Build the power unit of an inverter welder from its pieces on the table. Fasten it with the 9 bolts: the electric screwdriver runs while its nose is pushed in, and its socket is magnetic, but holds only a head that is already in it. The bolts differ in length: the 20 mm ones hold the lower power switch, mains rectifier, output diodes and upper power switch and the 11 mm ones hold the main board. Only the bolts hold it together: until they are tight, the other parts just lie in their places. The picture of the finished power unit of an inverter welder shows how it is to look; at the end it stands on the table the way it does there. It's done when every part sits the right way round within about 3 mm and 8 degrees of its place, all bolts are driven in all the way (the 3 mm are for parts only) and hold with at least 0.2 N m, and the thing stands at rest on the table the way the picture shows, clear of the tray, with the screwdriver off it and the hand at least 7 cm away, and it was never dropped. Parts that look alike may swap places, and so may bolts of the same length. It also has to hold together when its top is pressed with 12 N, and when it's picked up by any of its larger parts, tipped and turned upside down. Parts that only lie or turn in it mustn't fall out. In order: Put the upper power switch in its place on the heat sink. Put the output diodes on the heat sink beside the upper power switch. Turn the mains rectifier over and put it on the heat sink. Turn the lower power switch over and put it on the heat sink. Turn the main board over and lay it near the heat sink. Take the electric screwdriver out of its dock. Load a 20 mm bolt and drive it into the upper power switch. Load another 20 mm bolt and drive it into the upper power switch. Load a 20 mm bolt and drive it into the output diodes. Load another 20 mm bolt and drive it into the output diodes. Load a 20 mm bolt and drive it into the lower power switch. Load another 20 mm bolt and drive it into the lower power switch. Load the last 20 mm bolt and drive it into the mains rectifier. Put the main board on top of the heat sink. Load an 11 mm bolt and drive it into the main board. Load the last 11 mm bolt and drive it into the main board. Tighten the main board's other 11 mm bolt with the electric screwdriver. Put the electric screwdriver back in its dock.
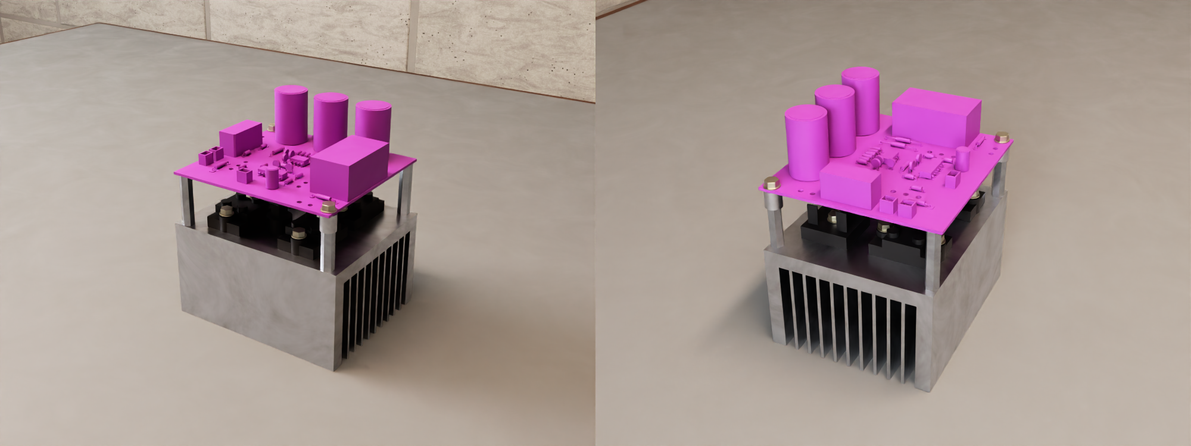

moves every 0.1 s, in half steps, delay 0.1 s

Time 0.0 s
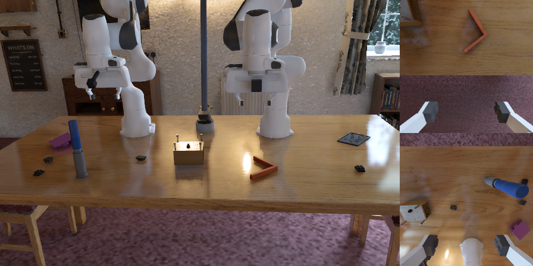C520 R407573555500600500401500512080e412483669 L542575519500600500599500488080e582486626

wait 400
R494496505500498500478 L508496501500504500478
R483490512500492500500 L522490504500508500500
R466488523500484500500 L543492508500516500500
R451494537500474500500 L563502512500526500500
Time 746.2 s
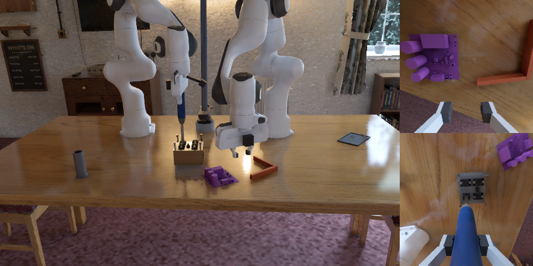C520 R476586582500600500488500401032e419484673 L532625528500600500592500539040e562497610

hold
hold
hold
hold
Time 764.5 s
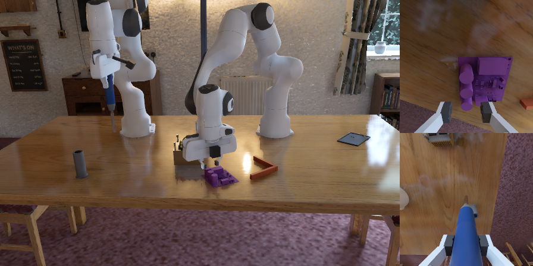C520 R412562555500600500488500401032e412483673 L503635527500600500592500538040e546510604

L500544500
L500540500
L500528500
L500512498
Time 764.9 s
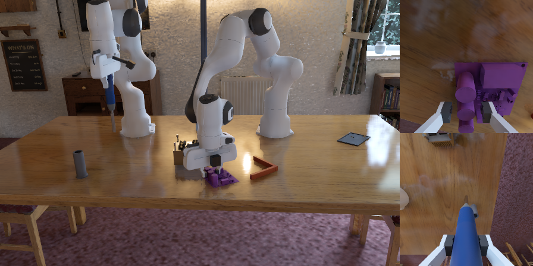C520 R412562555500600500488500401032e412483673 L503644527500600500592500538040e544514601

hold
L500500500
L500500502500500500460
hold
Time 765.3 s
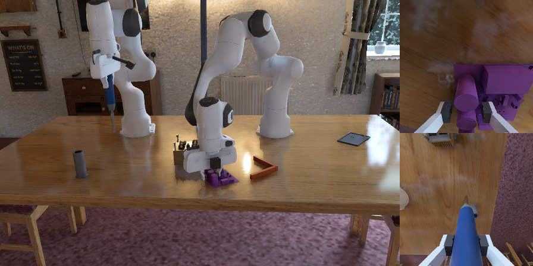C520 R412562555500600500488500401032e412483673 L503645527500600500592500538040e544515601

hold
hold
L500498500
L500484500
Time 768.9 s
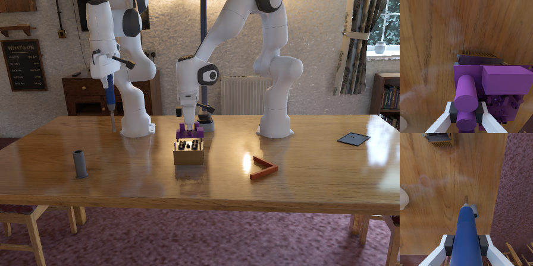C520 R412562555500600500488500401032e412483673 L484615583500600499499499400021e562490628

L497508510500510500500
L498502504500506500500
hold
hold
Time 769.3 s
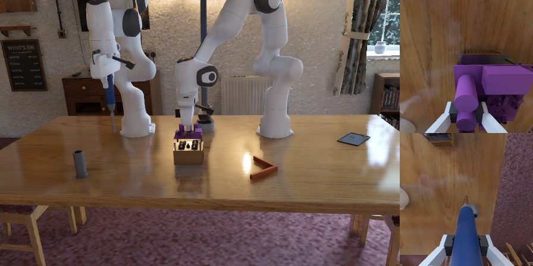C520 R412562555500600500488500401032e412483673 L483616584500600500494500400021e562490628

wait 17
L500500502
L500508502500502500500
L500514502
L500516502
L500512500
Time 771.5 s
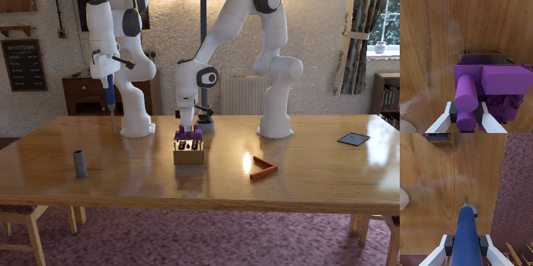C520 R412562555500600500488500401032e412483673 L483618585500600500493500400021e560491627

L500508500
L500504500
L500504500
L500504500
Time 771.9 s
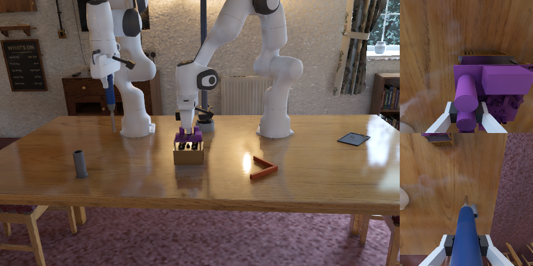C520 R412562555500600500488500401032e412483673 L483620585500600500493500400021e559492627

hold
hold
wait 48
L500502500500502500514
L500502500500502500512
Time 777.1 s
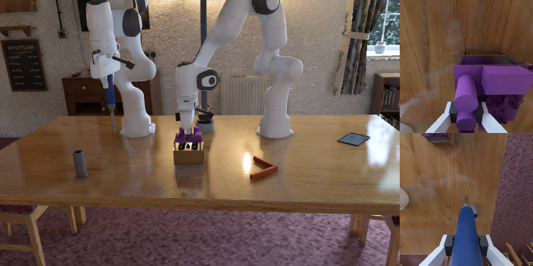C520 R412562555500600500488500401032e412483673 L483620585500600500492500400021e559492626

hold
hold
hold
L500486500
L500468500500498500500
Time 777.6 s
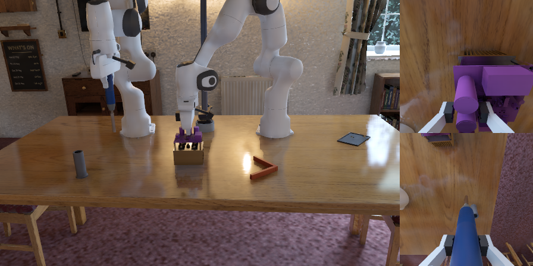C520 R412562555500600500488500401032e412483673 L483620585500600500492500400033e560491627

L513446493500492502500
L532434483500486500476
L559440468500478500500
L580458458502470500500
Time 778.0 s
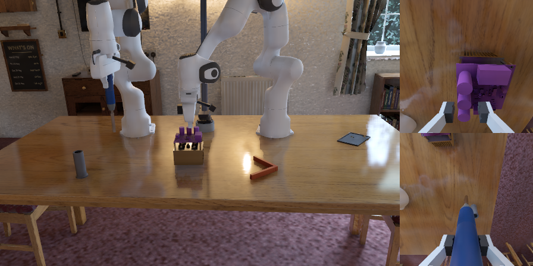C520 R412562555500600500488500401032e412483673 L488609582499600500499500400033e569487633

L596480450502466500500
L596492450500468498500
L598500450500468498500
L598504450500468498500
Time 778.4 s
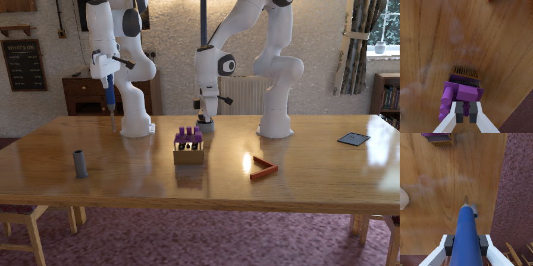C520 R412562555500600500488500401032e412483673 L507605573499600500523500403008e579484637

L600506450500468498500
L600508450500470498500
L600508450500470500500
L600510452500468500500
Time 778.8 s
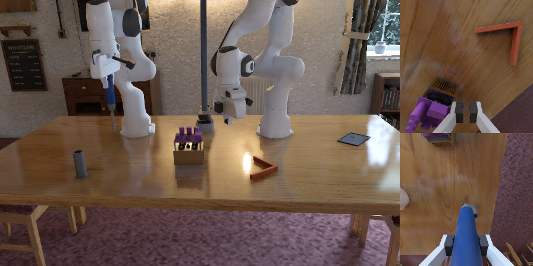C520 R412562555500600500488500401032e412483673 L528606562500600500545500410008e584484637

L598510452500468500500
L596510452500468498500
L598510450500470498500
L598508450500470498500
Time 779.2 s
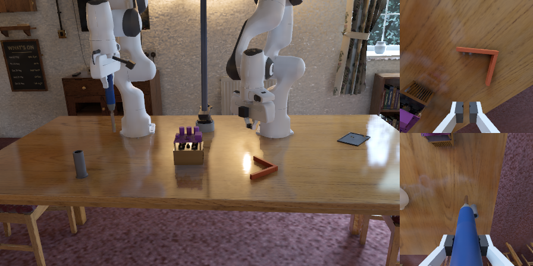C520 R412562555500600500488500401032e412483673 L549608552499600500564501423008e586484635

L600510450500468498500
L598508450500468498500
L598508452500468500500
L598508452500470500500
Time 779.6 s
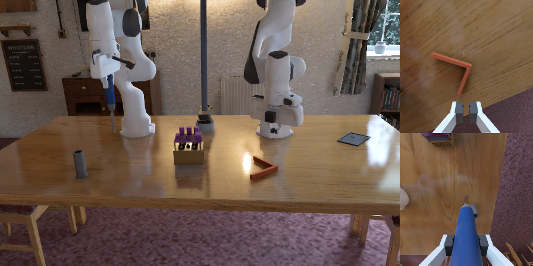C520 R412562555500600500488500401032e412483673 L570610541500600501580501440008e587485629

L600510458500468498500
L603510464498466498500
L604510474498464498500
L605510486500464500500
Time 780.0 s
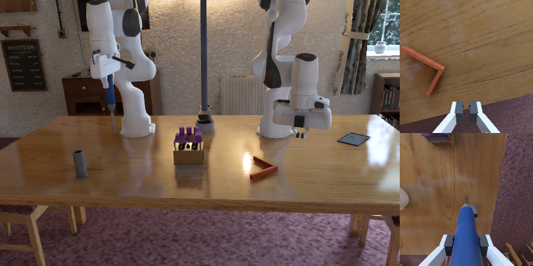C520 R412562555500600500488500401032e412483673 L592612533500600500592501461008e589487622

L601510502500462500500
L598510518500462498500
L592512535500462498500
L589512549500464498500
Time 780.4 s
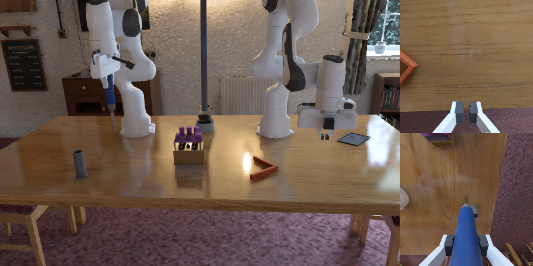C520 R412562555500600500488500401032e412483673 L613614534500600501599500488008e593488621

L583510564500464500500
L576508575500466500500
L568508582500466498500
L563508588500468498500
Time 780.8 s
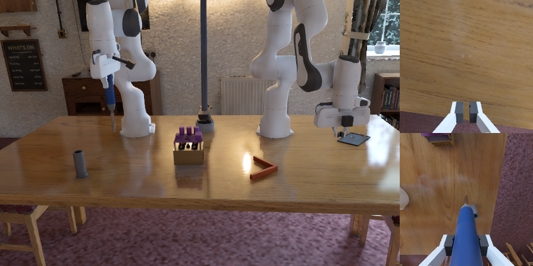C520 R412562555500600500488500401032e412483673 L630616548499600500599500515008e598486627

L563508590500470500500
L563508592500470500500
L561510590500468500500e523496546
L561510590502468500500
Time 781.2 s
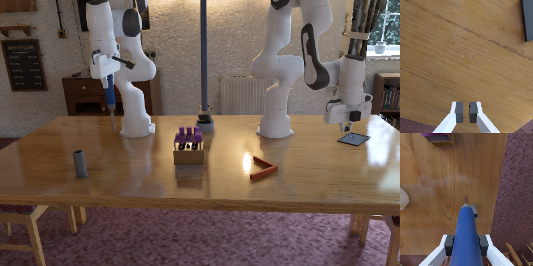C520 R412562555500600500488500401032e412483673 L643618568500600500593500537008e602485638

L561512590502468500500
L563514590500470500500
L561520588500470500500
L559528589502468500500
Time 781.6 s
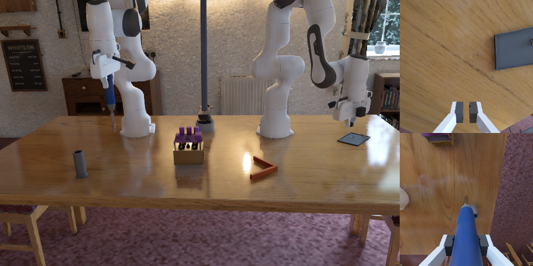C520 R412562555500600500488500401032e412483673 L657621587499600499582501558008e605485643

L559536587502466500500
L558542583502468498500
L549540567502474498500
L535534549502480498500
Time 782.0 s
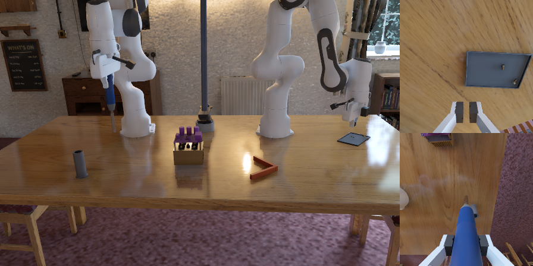C520 R412562555500600500488500401032e412483673 L668628605499600500566501575008e608487631

L526530536502484498500
L525530534502486498500
L526534536502484500500
L526538540500482500500
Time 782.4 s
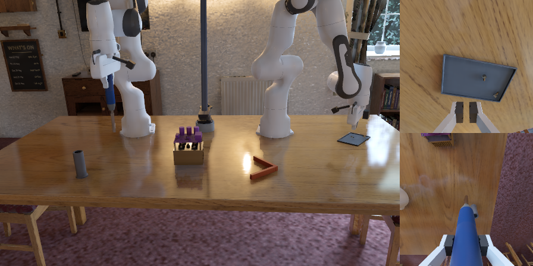C520 R412562555500600500488500401032e412483673 L674634613500600500557500582008e614491621

L521532534500486500500
L514520523500492498500
L507510509502496498500
hold
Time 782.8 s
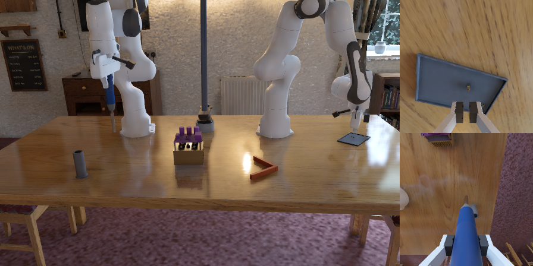C520 R412562555500600500488500401032e412483673 L678640619500600500549500587008e620495617

L502500500500500500500
hold
L500500500
hold
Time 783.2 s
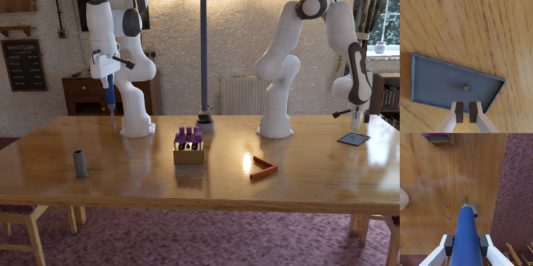C520 R412562555500600500488500401032e412483673 L678641619500600500549500587008e620495617

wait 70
L500510500
L502522498
L500528498
L500526500500502500500
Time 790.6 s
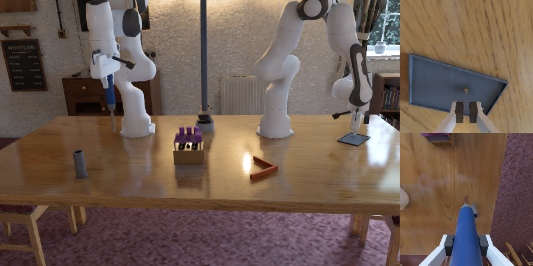C520 R412562555500600500488500401032e412483673 L679644619500600500549500587008e623498615

L500518500
L498512500
L498506500
L498504502
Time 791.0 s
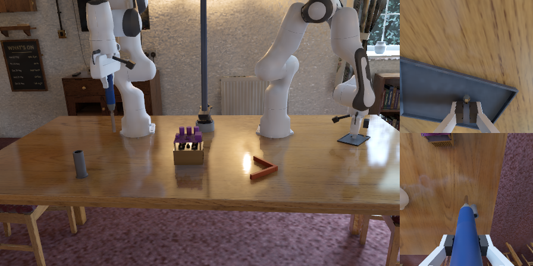C520 R412562555500600500488500401032e412483673 L678647619500600500550500587008e626500614

hold
hold
L500500500500500500492
hold
hold
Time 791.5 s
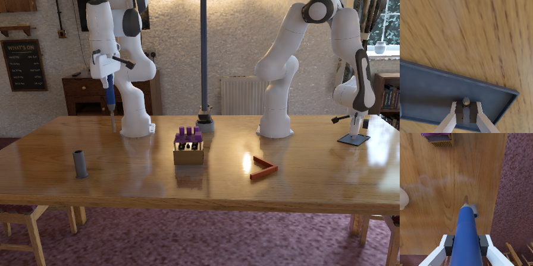C520 R412562555500600500488500401032e412483673 L678647619500600500550500587005e626500614

hold
hold
hold
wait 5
L500490500
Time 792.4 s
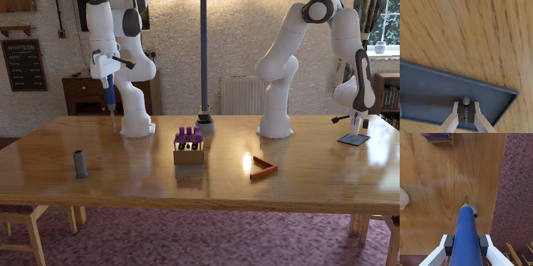C520 R412562555500600500488500401032e412483673 L678647619500600500550500587003e626500614

L500476500
L500470500
L498474500
L498482500
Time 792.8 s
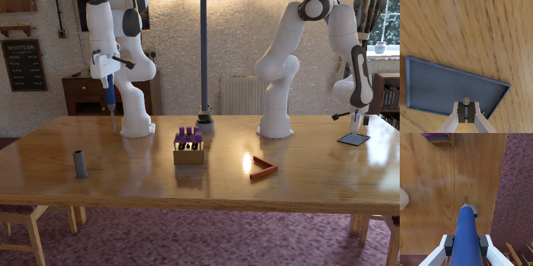C520 R412562555500600500488500401032e412483673 L678642619500600500549500587003e622496616

L500492500
hold
hold
hold
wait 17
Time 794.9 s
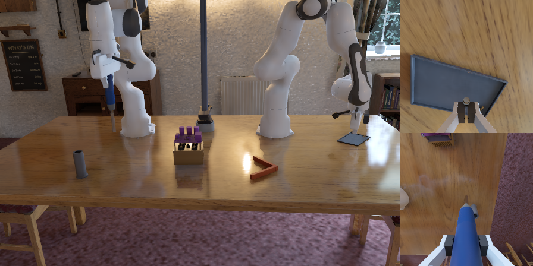C520 R412562555500600500488500401032e412483673 L678641619500600500550500587003e621495617

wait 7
L498500498
L491494487502500504500
L481490470505500506500
L468484445507500509500
L454482426507502513500
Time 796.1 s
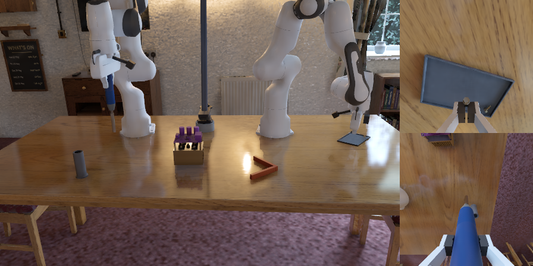C520 R412562555500600500488500401032e412483673 L674639613496600503549500587003e616494616

L445478415510502515500
L441480411510502517500
L441482409510502519500
L443482407510500519500
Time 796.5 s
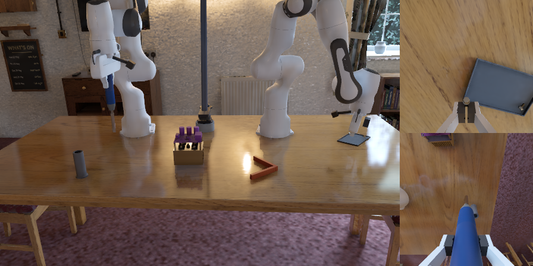C520 R412562555500600500488500401032e412483673 L662635594484598510550499587003e607492615

L442484405510500519500
L440484405510502519500
L440484405510502519500
L440482405510500519500
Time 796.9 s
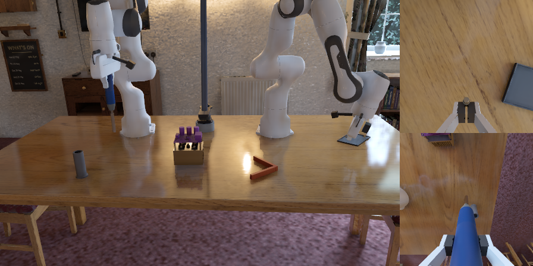C520 R412562555500600500488500401032e412483673 L648631572471594519551498586003e602493610

L439484408510500519500
R502498500 L435484410508500519500
R514498503 L427484415510500521500
R533500507 L420482422510500523500
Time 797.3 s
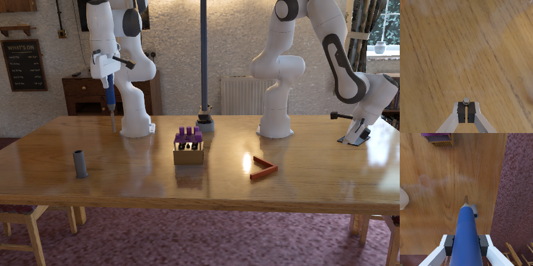C520 R413562555500600500488500401032e412483673 L636628556460588526551498586003e599497603

R559500508 L411480434510502523500
R581500510 L404478447510500523500
R598500512 L398478462513500525500
R602500514 L393478478513500525500
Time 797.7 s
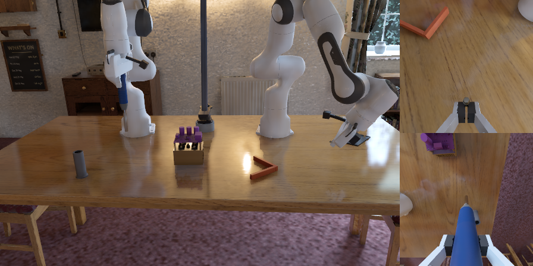C520 R432562558500600500487500401032e413483674 L613623544446577535552498585003e596499599

R602500514 L391480495511500525500
R604498514 L390480509510500523500
R606500514 L392482523512500521500
R606502514 L393482531510500521500
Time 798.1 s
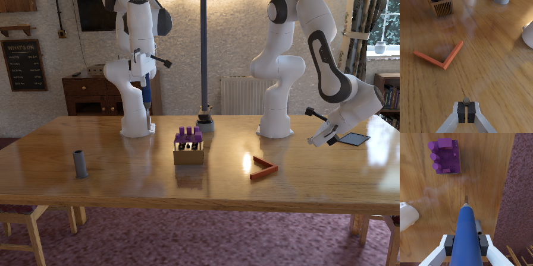C520 R451563561500600500487500401032e415483672 L593619546437566541553498585003e592498600

R604502514 L393482535510500521500
R604500516 L395482537510500519500
R604500516 L395482537510498519500
R604500516 L395480537508498519500
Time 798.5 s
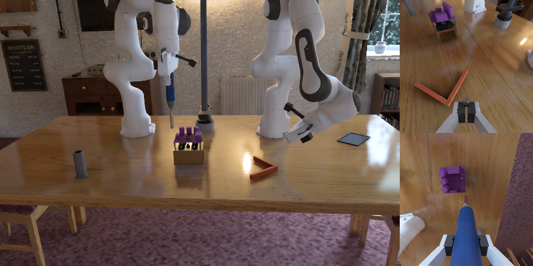C520 R473563564500600500488500401032e418483667 L571616554429554545553498585003e589495604

R604500514 L395482537508500519500
R606500514 L395486537510500519500
R606502514 L395494537510500519500e472504497
R604502514 L395500537510498521500
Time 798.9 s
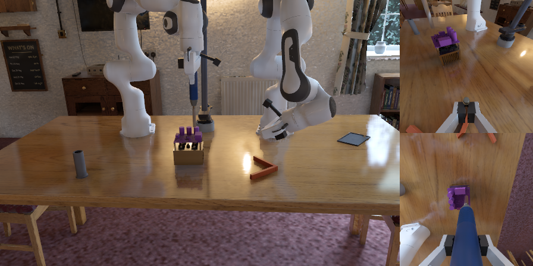C520 R498564567500600500488500401032e423485658 L546613563423539550554499584003e584494606

R600502512 L397506536510498519500
R594500513 L403512532510498517500
R580500512 L416514526508500515500
R563498510 L434514521505498514500
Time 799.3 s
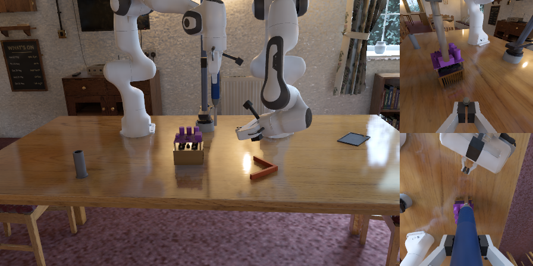C520 R515564570500600500488500401032e428488648 L528615569419528552554499584003e578497603

R543498506 L455510513503498510500
R527498505 L471506507503498506500
R512498503 L486504503
hold
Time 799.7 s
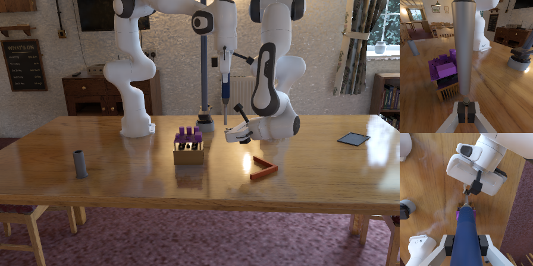C520 R522564571500600500488500401032e430489645 L521616571418523552553500585003e575499600

hold
hold
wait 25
R500504500
R502514500
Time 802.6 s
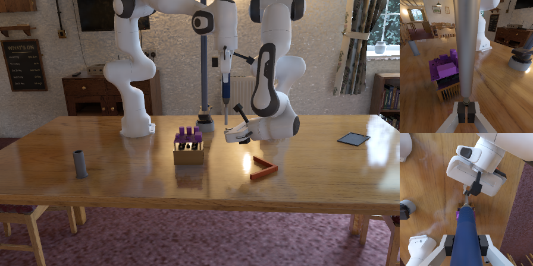C520 R522564571500600500488500401032e430489645 L521616571418523552553500585003e575499600

R502518500
R500516500
R500510500
R500510500
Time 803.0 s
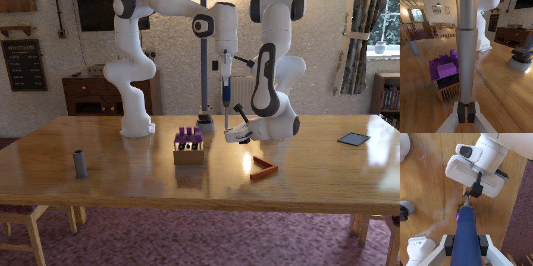C520 R522568571500600500488500401032e431490644 L521616571418523552553500585003e575499600

R500510500
R500512500
R500512500
hold
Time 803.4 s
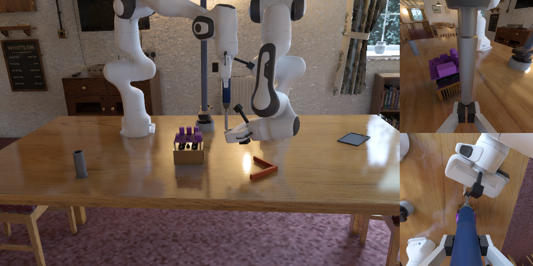C520 R522569571500600500488500401032e431490644 L521617571418523552553500585003e575499600

R498508500
L500496500
R500502500
R500496500
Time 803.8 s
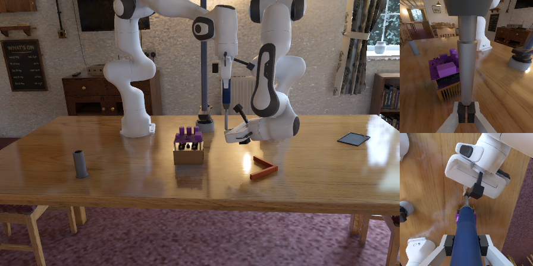C520 R522569571500600500488500401032e431490644 L521617571418523552553500585003e575499600

R500496500
hold
hold
hold
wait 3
